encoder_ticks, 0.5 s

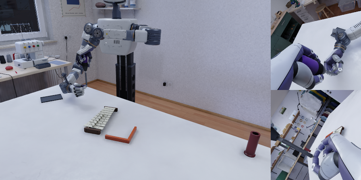R joints 14 18 -25 76 127 -56 -9, 499 -9 146, -34 92 17, 94 35 0, 0, tips 17 39 106, 19 51 108, 7 45 62, -10 43 56, -22 42 51. L joints 91 32 -88 108 81 -56 18, 501 -15 293, 0 0 -100, -49 87 0, 27, tips 15 -23 124, 23 -65 125, 6 -65 125, -10 -44 56, -22 -42 51. Torso joints 729. Base. Camera 1510 714 617, -87 -33 -38, -36 93 1
2207,2247,1759,2916,3493,1415,1947,0,17,39,106,19,51,108,7,45,62,-10,43,56,-22,42,51,3088,2414,1041,3281,2970,1407,2258,27,15,-23,124,23,-65,125,6,-65,125,-10,-44,56,-22,-42,51,729,0,0,2048

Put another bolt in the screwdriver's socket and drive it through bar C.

2207,2248,1759,2918,3492,1416,1947,0,20,57,94,23,34,94,7,45,62,-10,44,56,-22,42,51,3092,2408,1037,3293,2931,1397,2328,12,16,-58,111,21,-49,120,6,-52,120,-10,-44,56,-21,-42,51,729,0,0,2048
